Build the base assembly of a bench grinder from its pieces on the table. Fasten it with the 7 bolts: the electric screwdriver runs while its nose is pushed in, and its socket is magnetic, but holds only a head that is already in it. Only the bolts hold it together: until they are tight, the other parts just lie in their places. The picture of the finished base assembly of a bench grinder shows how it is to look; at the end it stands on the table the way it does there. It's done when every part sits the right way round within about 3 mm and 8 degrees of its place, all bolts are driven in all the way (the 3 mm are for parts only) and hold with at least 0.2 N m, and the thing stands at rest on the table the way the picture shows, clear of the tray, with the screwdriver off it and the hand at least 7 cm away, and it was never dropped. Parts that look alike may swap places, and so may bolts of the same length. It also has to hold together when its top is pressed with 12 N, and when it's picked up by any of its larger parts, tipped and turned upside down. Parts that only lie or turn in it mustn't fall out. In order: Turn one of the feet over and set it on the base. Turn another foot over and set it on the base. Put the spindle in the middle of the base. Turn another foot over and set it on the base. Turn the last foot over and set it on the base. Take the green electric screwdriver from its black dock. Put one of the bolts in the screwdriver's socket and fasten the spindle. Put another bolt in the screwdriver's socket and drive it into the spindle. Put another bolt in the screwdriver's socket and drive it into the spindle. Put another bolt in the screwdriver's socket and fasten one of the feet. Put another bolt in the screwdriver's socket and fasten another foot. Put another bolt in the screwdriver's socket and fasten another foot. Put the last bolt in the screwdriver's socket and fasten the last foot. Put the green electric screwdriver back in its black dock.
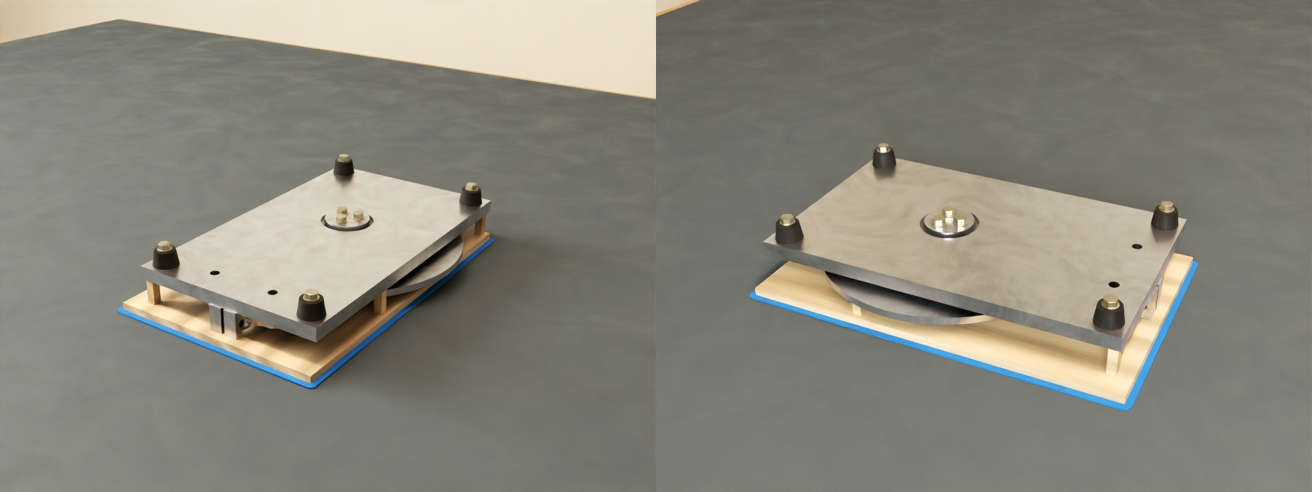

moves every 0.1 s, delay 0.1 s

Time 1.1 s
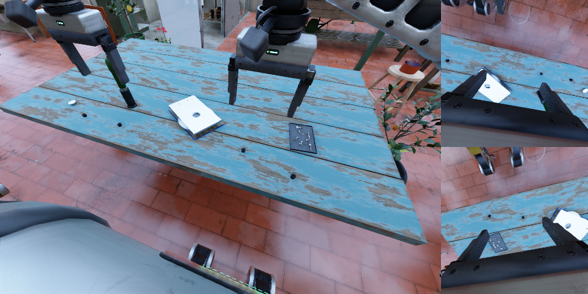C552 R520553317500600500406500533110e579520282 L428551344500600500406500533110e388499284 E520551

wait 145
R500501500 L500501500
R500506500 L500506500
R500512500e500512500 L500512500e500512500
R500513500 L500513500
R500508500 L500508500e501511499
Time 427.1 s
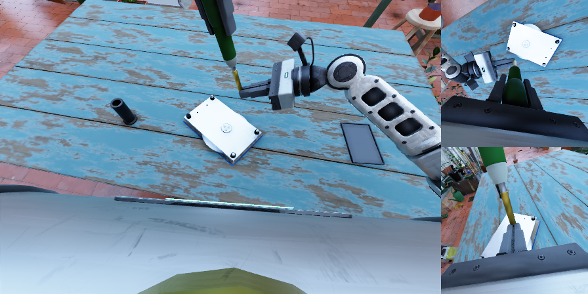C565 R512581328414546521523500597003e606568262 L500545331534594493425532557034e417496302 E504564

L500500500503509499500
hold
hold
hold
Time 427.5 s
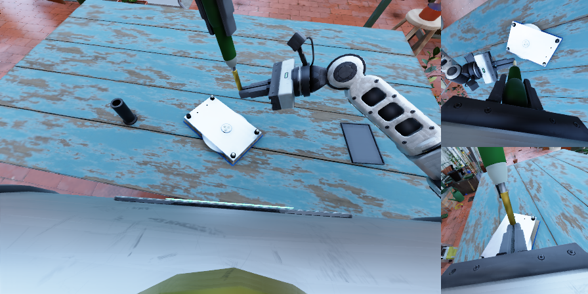C565 R512581328414546521524500597003e606568263 L500545331534594493428531562034e417496302 E504564

L500500500
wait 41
R500500500500500500514
R500500500500500500510
hold
hold
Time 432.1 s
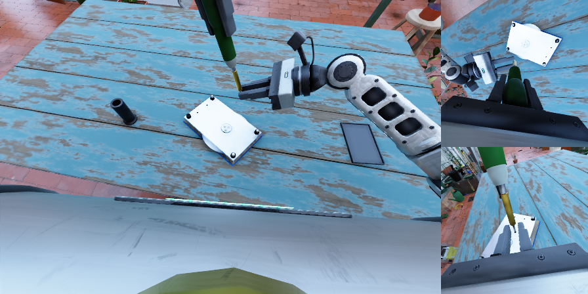C565 R512581328414546521524500597013e606568263 L500545331534594493428531562034e417496302 E504564

hold
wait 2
R503499499
R508497498 L499499500
R517492495502499497500 L496499499501502500500
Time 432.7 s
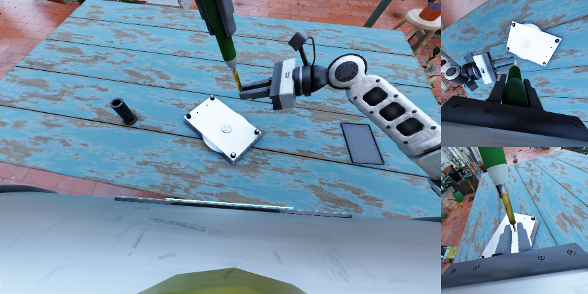C565 R514580328414546521524500597013e607567262 L500545331534594493428531562034e417496302 E504564

R526487492504497492500 L491500499502506501500
R534480491507493484500 L479502498505514504500
R538475490509489478500 L468505497509523506500
R540472491511486474500 L462510498511532508500e483502492
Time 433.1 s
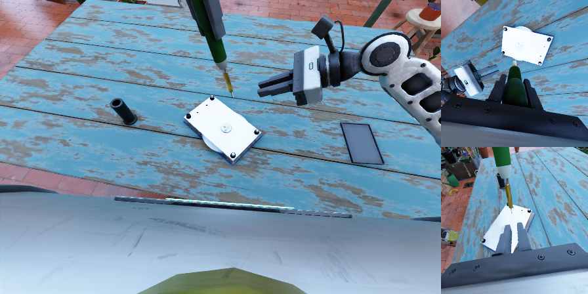C565 R526574325421559519516489598013e613560260 L494546330529595494437524574034e414497301 E504564

R541471491511483471500 L461516498511538511500
R542472491509479470500 L464521499510541512500
R544473490507477469500 L468526499508540511500
R548476489505476469500 L477530499505533510500e495509500
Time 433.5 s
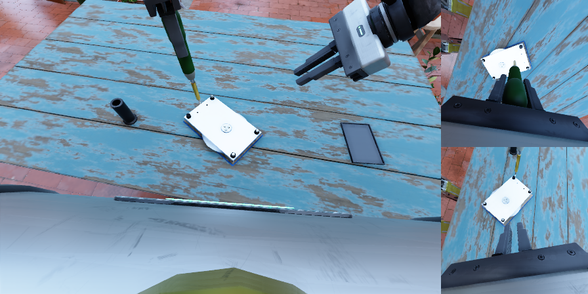C565 R544561321448584512480474595013e618546265 L478554330511599498486504599034e407500299 E504564

R551480489503476470500e503469507 L487529499503525508500
R553486488500476473500e508465497 L496520499501513504500
R552491488498478477500e511467489 L500510499500504501500
R546495489498484482500e510475486
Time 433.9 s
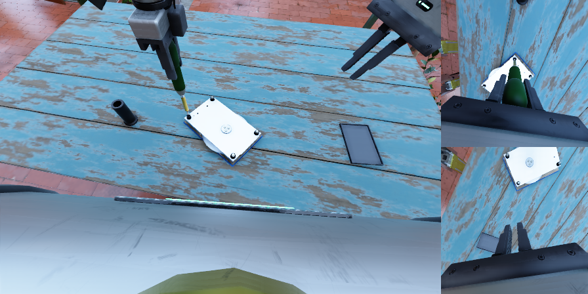C565 R568555315487599503437490577013e621530266 L473566329502600500516500599034e406504300 E504564

R536495492498489488500e508481486 L501499500
R523497495498493493500
R512499498499497496500
R505501499e501497497
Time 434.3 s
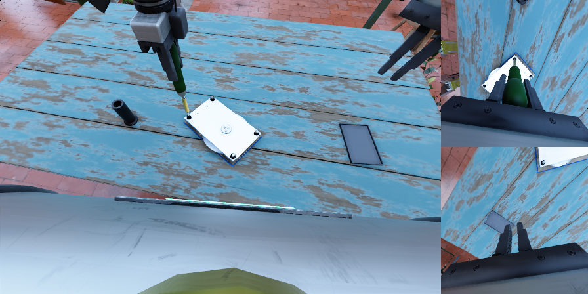C565 R579554313499600500428499569013e623525262 L473567329502600500516500599034e407504300 E504564

Le500503499
Re501498499
hold
hold
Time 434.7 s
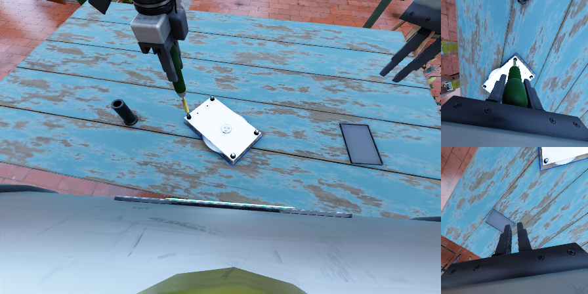C565 R580554312500600500428500569013e623526261 L473567329502600500516500599034e406505300 E504564

hold
hold
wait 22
L500500500
L500501501
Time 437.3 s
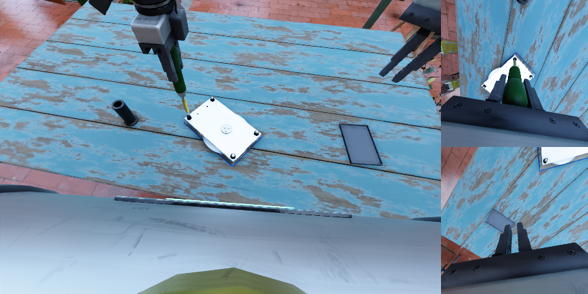C565 R580554312500600500428500569013e623525261 L473567329502600500516500599034e406505300 E504564

L500503501
L500503500
L500503500
L499504500
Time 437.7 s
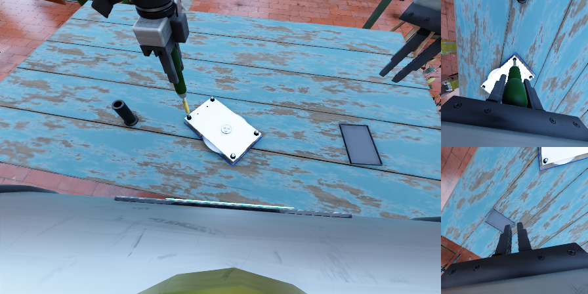C565 R580554313500600500428500569013e623525261 L473568330502600500516500599034e407506300 E504564

L500499500
hold
hold
hold
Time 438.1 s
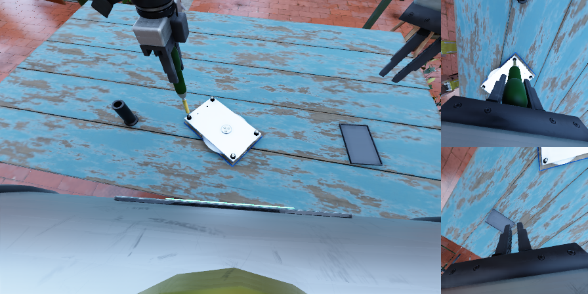C565 R580554312500600500428500569013e623525261 L473568329502600500516500599034e407506300 E504564

hold
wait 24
L500499501
L500500501
L500501500
